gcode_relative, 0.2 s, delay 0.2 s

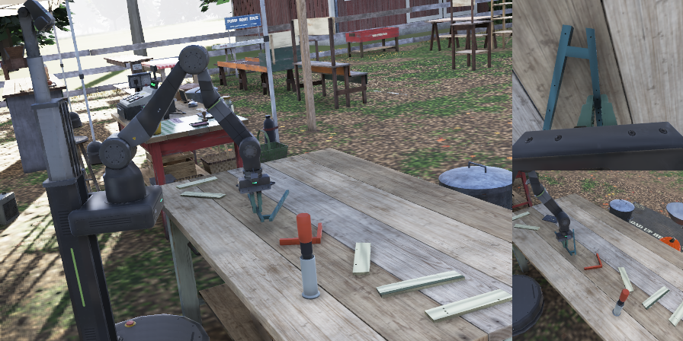R 537 -63 51, 0 0 -100, -99 -16 0, 10. Base. Camera 603 -1998 740, -3 96 -27, 99 -1 -11

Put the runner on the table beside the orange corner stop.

G91 G1 X19.4 Y-9.8 Z1.0 A0.0 B0.1 C8.4 S7.2
